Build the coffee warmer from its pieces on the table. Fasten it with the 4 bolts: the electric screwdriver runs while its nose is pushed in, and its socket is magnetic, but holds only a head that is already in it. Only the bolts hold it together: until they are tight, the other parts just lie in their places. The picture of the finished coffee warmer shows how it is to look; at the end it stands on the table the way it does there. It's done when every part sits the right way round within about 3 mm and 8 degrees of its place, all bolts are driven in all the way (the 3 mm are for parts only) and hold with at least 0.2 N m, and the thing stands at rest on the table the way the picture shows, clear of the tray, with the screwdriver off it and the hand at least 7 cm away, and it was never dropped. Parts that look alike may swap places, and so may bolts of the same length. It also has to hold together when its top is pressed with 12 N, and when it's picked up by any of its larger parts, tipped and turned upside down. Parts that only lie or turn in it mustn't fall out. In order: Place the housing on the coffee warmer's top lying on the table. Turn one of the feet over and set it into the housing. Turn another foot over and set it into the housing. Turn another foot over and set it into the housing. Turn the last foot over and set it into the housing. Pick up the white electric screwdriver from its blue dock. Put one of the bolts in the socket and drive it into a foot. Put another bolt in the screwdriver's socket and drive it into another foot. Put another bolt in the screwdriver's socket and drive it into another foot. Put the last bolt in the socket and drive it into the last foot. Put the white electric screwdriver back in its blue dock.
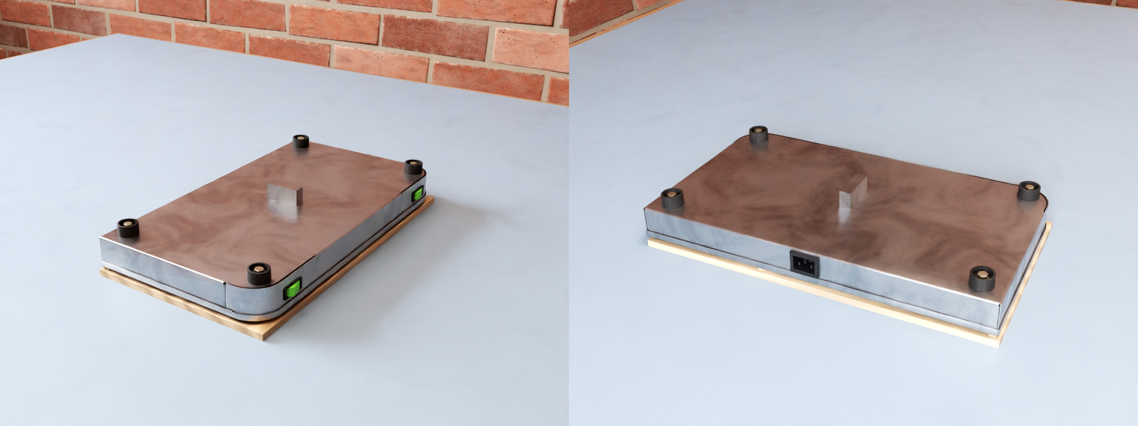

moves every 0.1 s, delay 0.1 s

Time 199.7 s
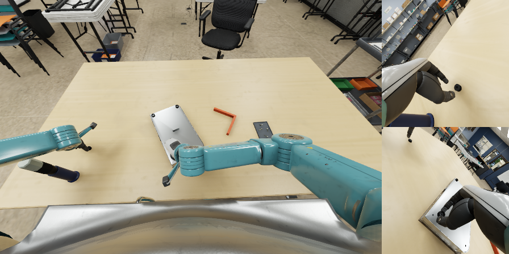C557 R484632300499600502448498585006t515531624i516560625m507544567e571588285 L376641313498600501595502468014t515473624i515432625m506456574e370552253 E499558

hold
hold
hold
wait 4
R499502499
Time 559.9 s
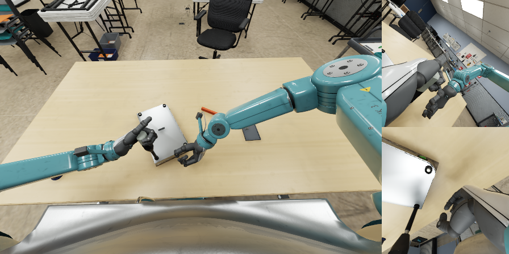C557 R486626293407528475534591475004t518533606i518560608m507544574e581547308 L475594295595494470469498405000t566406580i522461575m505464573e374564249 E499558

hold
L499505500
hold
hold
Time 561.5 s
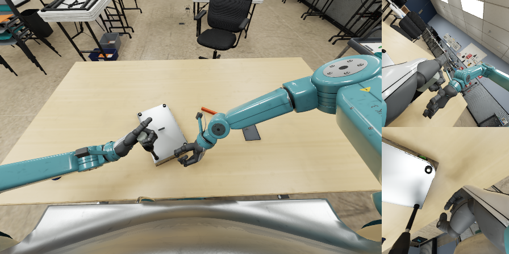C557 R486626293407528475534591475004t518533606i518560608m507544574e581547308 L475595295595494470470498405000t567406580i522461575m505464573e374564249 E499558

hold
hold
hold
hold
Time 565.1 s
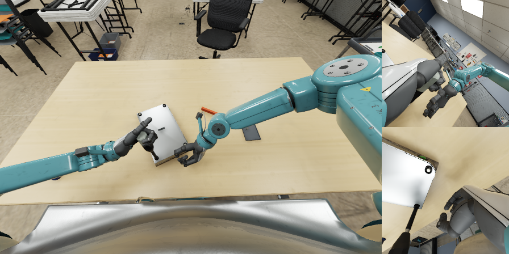C557 R486626293407528475534591475004t518533606i518560608m507544574e581547308 L475595295595494470469498405000t567406580i522461575m505464573e374566248 E499558

hold
hold
hold
hold
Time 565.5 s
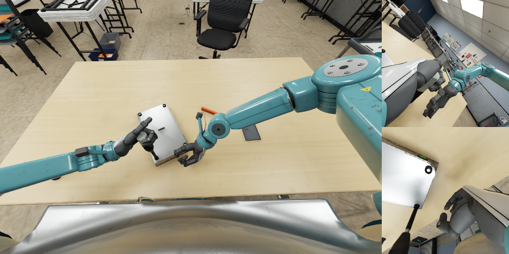C557 R486626293407528475534591475004t518533606i518560608m507544574e581547308 L475595295595494470469498405000t567406580i522461575m505464573e374566247 E499558

hold
hold
hold
hold
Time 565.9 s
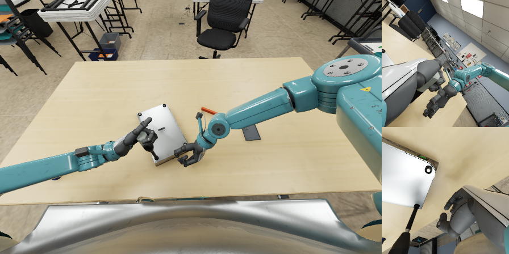C557 R486626293407528475534591475004t518533606i518560608m507544574e581547308 L475595295595494470469498405000t567406580i522461575m505464573e374566247 E499558

hold
hold
hold
hold
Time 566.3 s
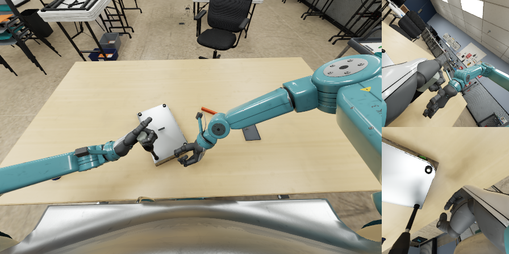C557 R486626293407528475534591475004t518533606i518560608m507544574e581547308 L475595295595494470469498405000t567406580i522461575m505464573e374566247 E499558

hold
hold
hold
hold
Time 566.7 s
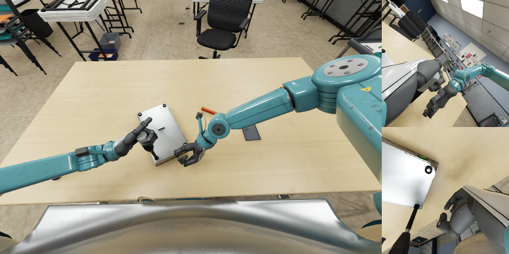C557 R486626293407528475534591475004t518533606i518560608m507544574e581547308 L475595295595494470469498405000t567406580i522461575m505464573e374566247 E499558

hold
hold
hold
hold
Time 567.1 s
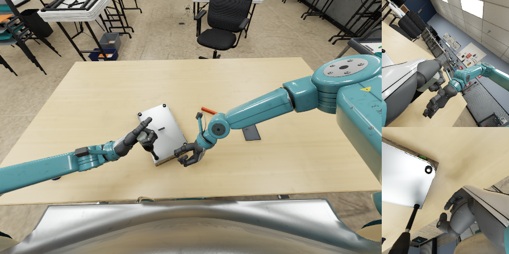C557 R486626293407528475534591475004t518533606i518560608m507544574e581547308 L475595295595494470469498405000t567406580i522461575m505464573e374566247 E499558

hold
hold
hold
hold
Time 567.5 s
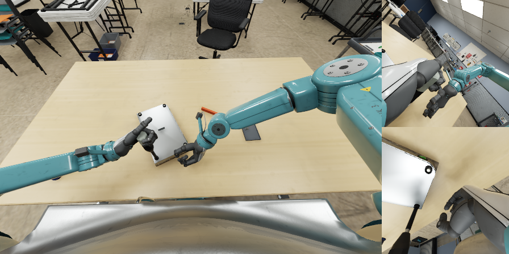C557 R486626293407528475534591475004t518533606i518560608m507544574e581547308 L475595295595494470469498405000t567406580i522461575m505464573e374566247 E499558

hold
hold
hold
hold
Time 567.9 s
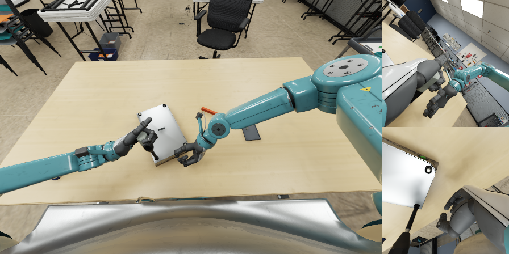C557 R486626293407528475534591475004t518533606i518560608m507544574e581547308 L475595295595494470469498405000t567406580i522461575m505464573e374566247 E499558

hold
hold
hold
hold
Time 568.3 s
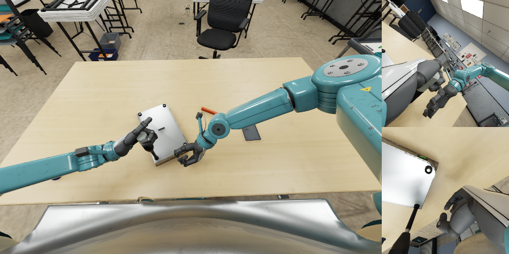C557 R486626293407528475534591475004t518533606i518560608m507544574e581547308 L475595295595494470469498405000t567406580i522461575m505464573e374566247 E499558

hold
hold
hold
hold
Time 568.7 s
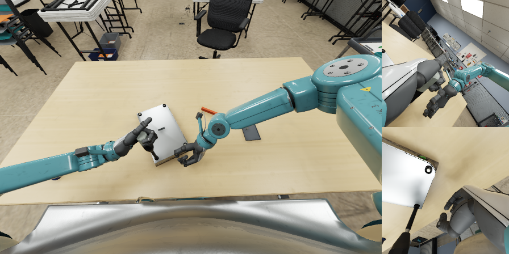C557 R486626293407528475534591475004t518533606i518560608m507544574e581547308 L475595295595494470469498405000t567406580i522461575m505464573e374566247 E499558

hold
hold
hold
hold
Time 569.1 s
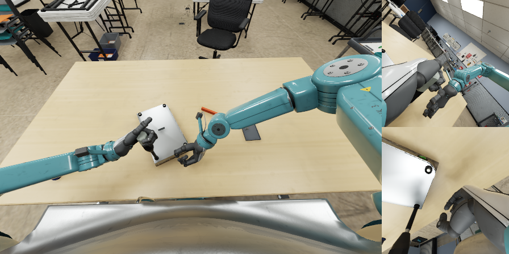C557 R486626293407528475534591475004t518533606i518560608m507544574e581547308 L475595295595494470469498405000t567406580i522461575m505464573e374566247 E499558

hold
hold
hold
hold
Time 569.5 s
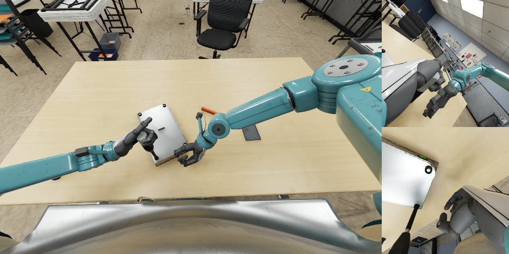C557 R486626293407528475534591475004t518533606i518560608m507544574e581547308 L475595295595494470469498405000t567406580i522461575m505464573e374566247 E499558

hold
hold
hold
hold
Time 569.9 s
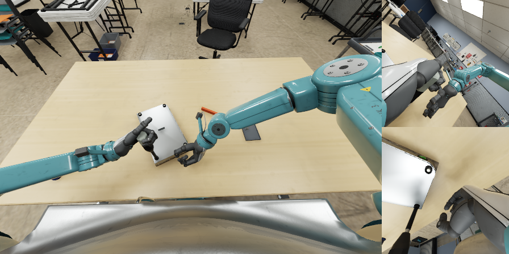C557 R486626293407528475534591475004t518533606i518560608m507544574e581547308 L475595295595494470469498405000t567406580i522461575m505464573e374566247 E499558

hold
hold
hold
hold
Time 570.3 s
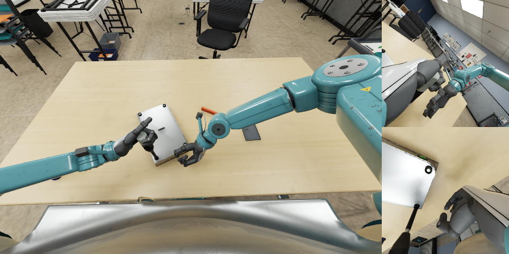C557 R486626293407528475534591475004t518533606i518560608m507544574e581547308 L475595295595494470469498405000t567406580i522461575m505464573e374566247 E499558

hold
hold
hold
hold
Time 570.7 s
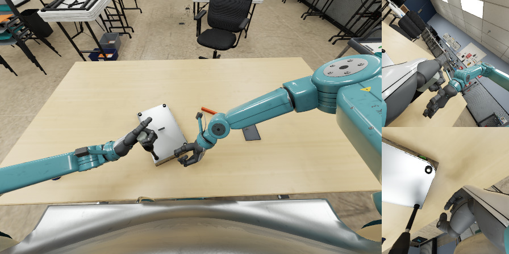C557 R486626293407528475534591475004t518533606i518560608m507544574e581547308 L475595295595494470469498405000t567406580i522461575m505464573e374566247 E499558

hold
hold
R502500498500499501500
R504499493500497501500 L499503501
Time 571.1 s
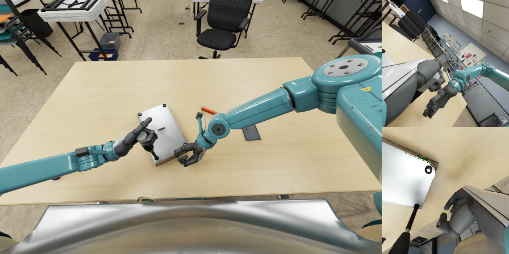C557 R486625293407527475534591475004t518533606i518560608m507544574e581547308 L475595295595494470469498405000t567406580i522461575m505464573e374566247 E499558

R509498486500493503500 L499501501
R514497479501489505500 L499499500
R519496474501487506500 L499495500
R521495470501485507500 L500491500
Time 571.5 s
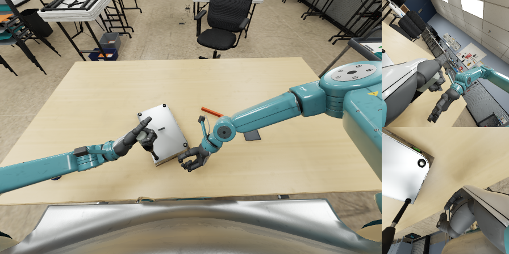C558 R491627284409523466531593479004t518533606i518560608m507544574e586552302 L476597293595494468468498405000t567406580i522461575m505464573e374569247 E499558

R522495470502484508500 L500486500
R522495471503484509500 L501481499499499498500
R523495475504484509500 L502480500497497495500
R525494480504484509500 L504481501495496492500
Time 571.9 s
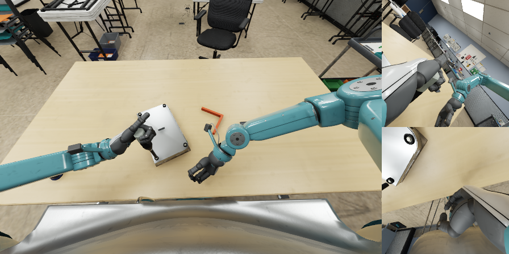C558 R501625271416514447524597489004t518533606i518560608m507544574e596556297 L476591293595490469469497405000t566406580i522461575m505464572e373566246 E499558

R527493488505484510500 L506484503494495490500
R528493494505485510500e523498484 L508488505493494488500
R530492502507485509500 L510491507491493486500
R530491509508486509500 L512493509491493486500
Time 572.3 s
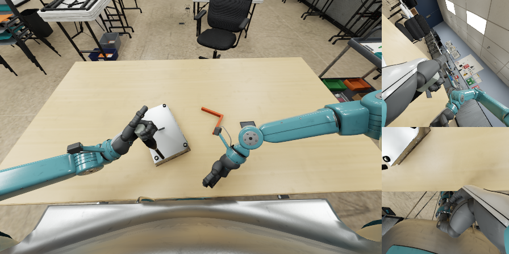C558 R513622265428508431511599500004t518533606i518560608m507544574e606557290 L479584295594473479475492403000t566406580i522462575m505464572e374570245 E499558

R531490516509486508500 L514496512491492486500
R532489521511487507500 L518499515490492486500
R532488527512488507500 L522504519490493486500
R532488531513488506500 L526507522490493487500
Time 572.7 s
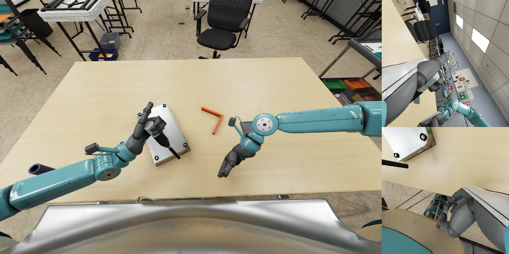C558 R527617272442513420499599516004t518533606i518560608m507544574e615553283 L485582301587451494483482403000t566406580i522462575m505464572e381583243 E499558

R532488533514489505500 L531510525490493487500
R532487534515490504500 L534512526489493487500
R532488533516491502500e509485491 L535514528489493487500
R531488531516491501500 L535516531489493487500
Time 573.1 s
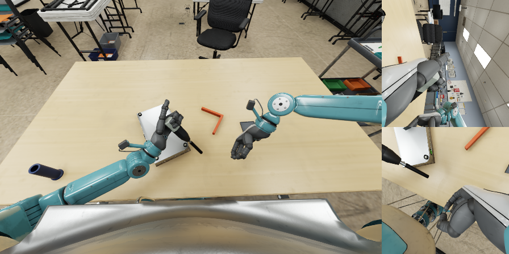C558 R541613286453527416488593536004t518533606i518560608m507544574e620548278 L498586313576435510487471405000t566406580i522462575m505464572e400600244 E499558

R529490528516492501500 L533516534489493487500
R527493527517493501500 L530516535488494487500
R524496525517493500500 L525514534489494488500
R522499523517493499500 L519513531490495490500
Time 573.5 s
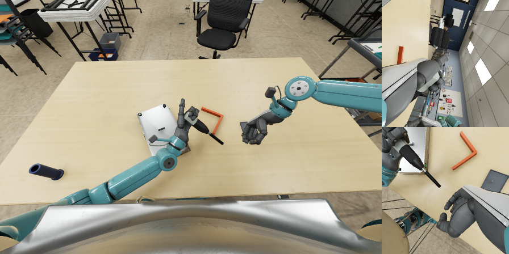C557 R553607302463547420481581556004t518533606i518560608m507544574e624540278 L509590330559425528490459409000t566406580i522462575m505464572e423606249 E499558

R520501522517493499500 L512511524492496492500i500499493
R520503521518494499500 L508508517495498495500
R519506519518494499500 L504504509497499497500
R518509518517494498500 L502501503
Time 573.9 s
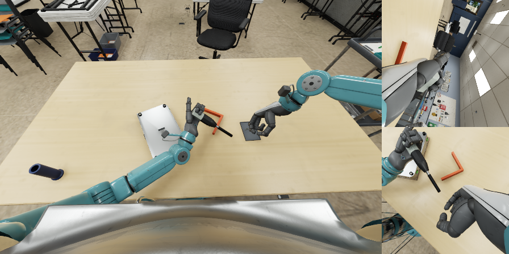C557 R562608312471566431476565572004t518533606i518560608m507544574e626539274 L513594339550422537490452413000t566406580i522462574m505464572e436607255 E499558

R516511519517494498500
R514513520518494498500
R513515520518494498500 L500499500499500500500
R511518520517494497500e501502498
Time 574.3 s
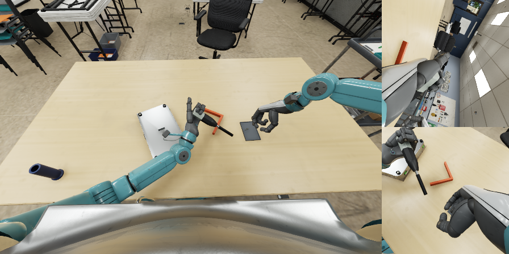C557 R569614321478582448470545584004t518533606i518560608m507544574e628540271 L514594340549422538490452413000t566406580i522462574m505464572e437607255 E499558

R511520520517494497500
R510522521518494497500
R509524521518494497500
R507525521518494496500
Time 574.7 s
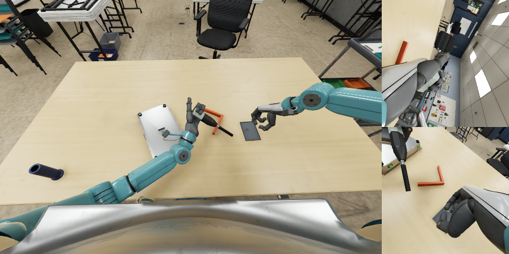C558 R575626327485594469465525590004t518533606i518561608m507544574e629545266 L515597337550422537488451413000t566406580i522462574m505464572e437610253 E499558

R507527521517494496500
R506528521517494496500
R506527520516495496500
R505524517514496496500
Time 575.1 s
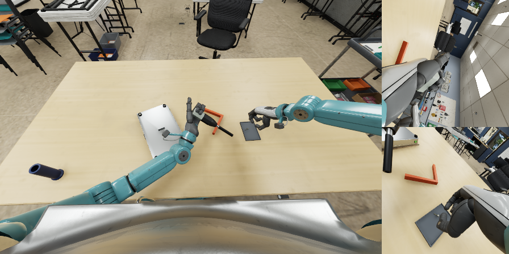C557 R576635340493599491456505590004t518533606i518561608m507544574e627547273 L514594340549422538490451413000t566406580i522462574m505464572e437607255 E499558

R504518513511497497500
R502512509508497498500
R501506505
hold
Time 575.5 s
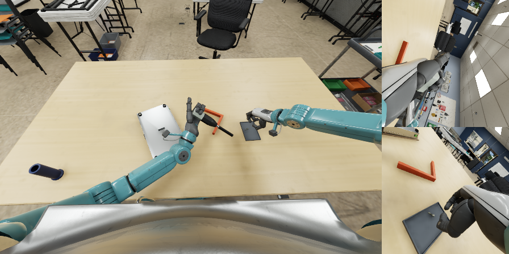C557 R578642346497600505452494587004t518533606i518561608m507544574e624553274 L514594340549422538490451413000t566406580i522462574m505464572e437607255 E499558

R501500501
hold
hold
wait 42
R499502499
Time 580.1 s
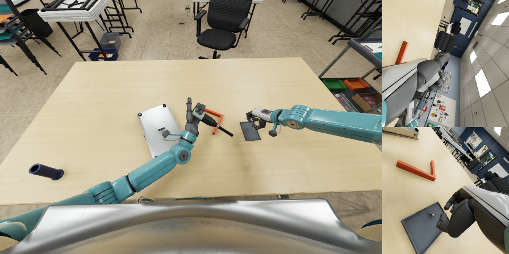C557 R578642346497600505452494587004t518533606i518561608m507544574e624553274 L514594340549422538490451413000t566406580i522462574m505464572e437607255 E499558

R497504499500499500500
R496508498500497500500
R495511497500496500500
R493512496500496500500
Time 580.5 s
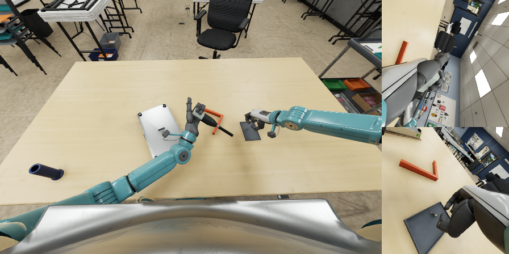C557 R577644346497600505449494586004t518533606i518561608m507544574e624554275 L514594340549422538490451413000t566406580i522462574m505464572e437607255 E499558

R491512496500496500500
R493512497501496500500
R496512498
R498511499500499500500
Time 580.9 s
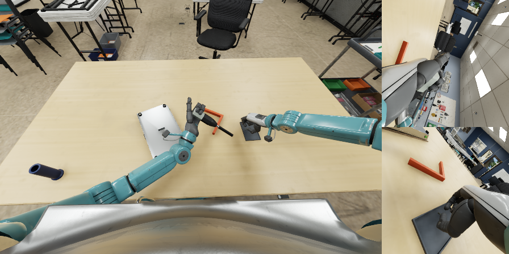C557 R574649344496600506445493583004t518533606i518561608m507544574e622556277 L514594340549422538490451413000t566406580i522462574m505464572e437607255 E499558

R500508500
R501505500
R500504499
hold
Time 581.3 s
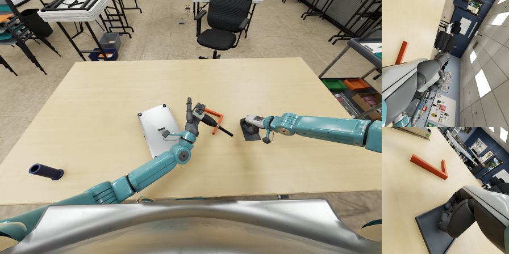C557 R574652344496600506444493583004t518534606i518560608m507544574e620558278 L514594340549422538490451413000t566406580i522462574m505464572e437607255 E499558

Rt500500501
hold
Rt500499502
hold
hold
Rt500499502
hold
hold
Rt500499502
Rt500498503
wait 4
R500503500
R501501500t500499502i500499500
Rt500504500i500495500
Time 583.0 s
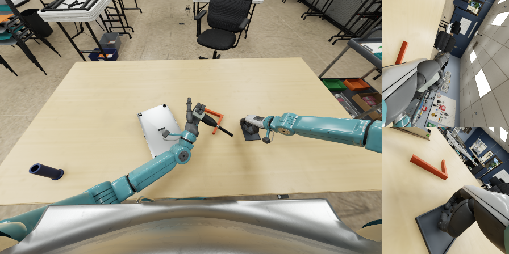C557 R574652344496600506444493583004t518534607i518560608m507544574e620558278 L514594340549422538490451413000t566406580i522462574m505464572e437607255 E499558

R501501499
Ri501495500
Rt500502500i501495500
Ri501495500
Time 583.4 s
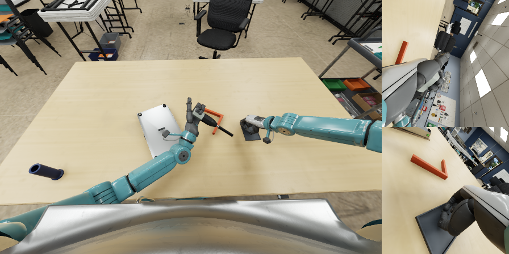C557 R574652344496600505444494583000t518537606i519556608m507544574e620558277 L514594340549422538490451413000t566406580i522462574m505464572e437607255 E499558

Rt500502500
Rt500499500i500499500
Rt500501498i500498498
Rt500502498i500497498m500500497
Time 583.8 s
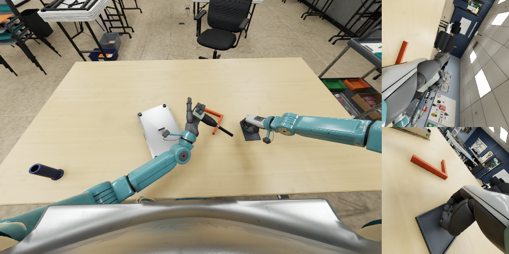C557 R574652344496600505444493583000t518538607i519552608m507544574e620558277 L514594340549422538490451413000t566406580i522462574m505464572e437607255 E499558

hold
Rt501503499i501497499m500500497
Rt501504499i501496498m500500497
Rm500500497
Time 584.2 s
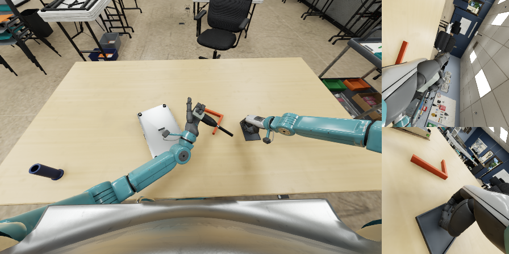C557 R574652344496600505444493583000t518538606i519552608m507544571e620558277 L514594340549422538490451413000t566406580i522462574m505464572e437607255 E499558

Rm500500497
Rt500504498m500500497
Rm500500497
Rm500500497
Rm500500497
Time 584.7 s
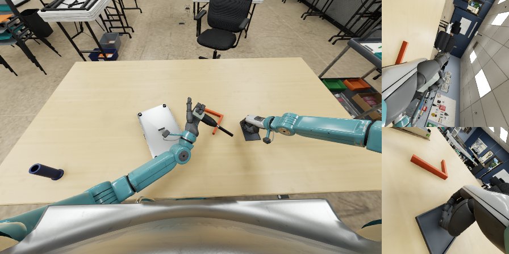C557 R574652344496600505444493583000t518538606i520552608m507544566e620558277 L514594340549422538490451413000t566406580i522462574m505464572e437607255 E499558

Rm500501498
Rm500501498
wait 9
Rt501504498
hold
hold
hold
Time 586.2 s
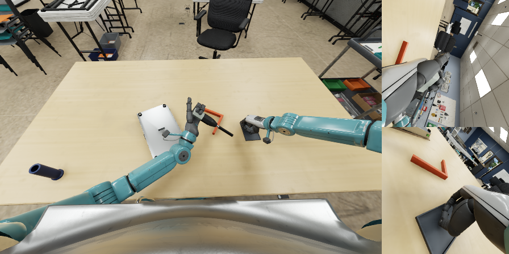C557 R574652344496600505444493583000t518538606i520552608m507545563e620558277 L514594340549422538490451413000t566406580i522462574m505464572e437607255 E499558

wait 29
R499499500
R499497500
R500494499
R500491499500499500500
R500489497500498499500
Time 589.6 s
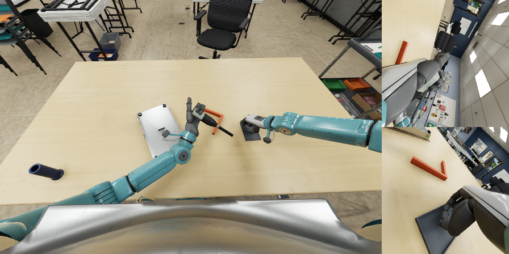C558 R575654340496600505446493584000t518538606i520552608m507545563e621561272 L515597337550422537488451413000t566406580i522462574m505464572e437610254 E499558

R500487495499497498500e504485501
R500486491499495498500
R499484489499493498500
R499484485499491497500
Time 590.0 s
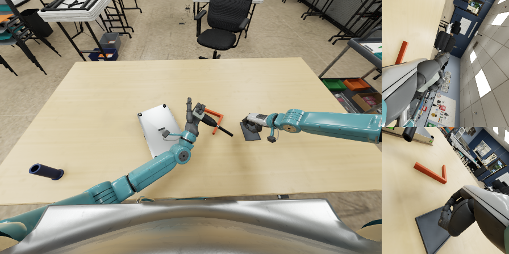C557 R574645341498600505439495579000t518538606i520552608m507545563e623552277 L514594340549422538490451413000t566406580i522462574m505464572e437607255 E499558

R498484483499489497500e506481497
R497486479498488497500e507485494
R496488476498486497500e507489491
R495491475498485497500e507494489
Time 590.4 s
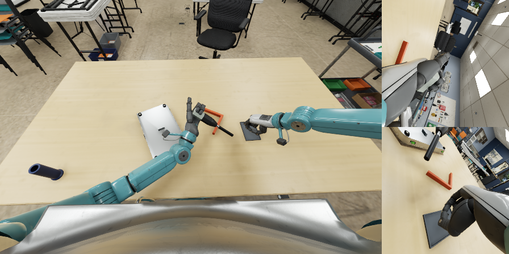C558 R574641330502600503428500570000t518538606i520552608m507545563e626548270 L515597337550422537488451413000t566406580i522462574m505464572e436610253 E499558

R494494475499484498500
R493497476499484498500e505501490
R492497478499484499500
R492499479499483499500
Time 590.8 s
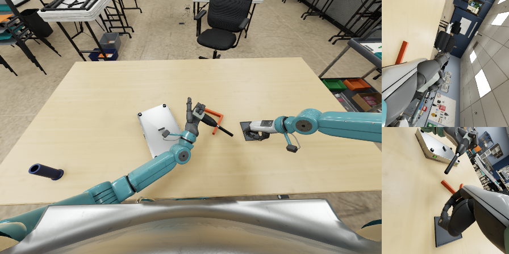C558 R572639319505600503414503552000t518538606i520552608m507545563e629546266 L515597337550422537488451413000t566406580i522462574m505464572e436610253 E499558

R492500481499483500500
R492501483499484500500
R492502485499484501500
R491503486500483501500
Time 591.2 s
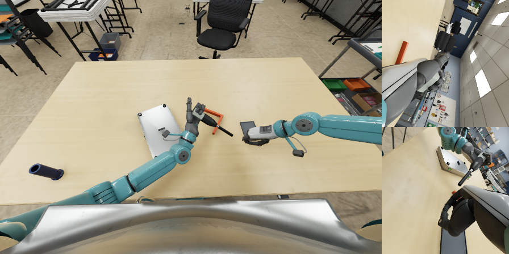C557 R568636315505600503404504528000t518538606i520552608m507545563e629544269 L514594340549422538490451413000t566406580i522462574m505464572e437607255 E499558

R492503488500483501500i501495497
R492503489499484501500
R493503491499484501500
R493504492499484501500t500504499
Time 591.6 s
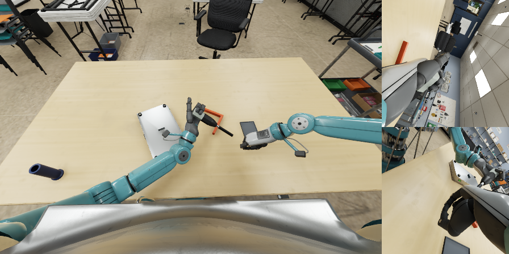C557 R564637310502600503400502504000t518538606i520551608m507545563e628546270 L514594340549422538490451413000t566406580i522462574m505464572e437607255 E499558

R494504493499484501500
R495504494499484501500e494504511
R496505495499484502500
R497506495499484501500
